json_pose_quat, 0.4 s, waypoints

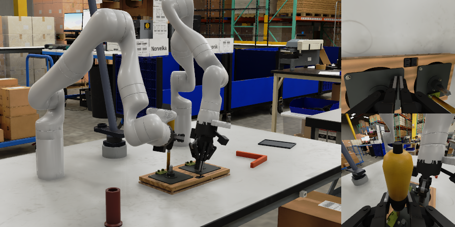R 409 -96 925, -51 81 -27, 86 51 -9, 30. L 439 26 812, 0 -26 -97, 0 -97 26, 4. Camera 1469 -1156 1275, -69 70 -18, 71 71 1
{"right": {"position": [0.409, -0.096, 0.925], "rotation": [0.540, -0.418, -0.680, -0.267], "gripper": 0.030}, "left": {"position": [0.439, 0.026, 0.812], "rotation": [0.131, 0.991, -0.001, 0.002], "gripper": 0.004}}

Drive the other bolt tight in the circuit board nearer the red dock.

{"right": {"position": [0.408, -0.097, 0.920], "rotation": [0.541, -0.418, -0.679, -0.267], "gripper": 0.000}, "left": {"position": [0.437, 0.027, 0.806], "rotation": [0.130, 0.992, -0.001, 0.001], "gripper": 0.007}}
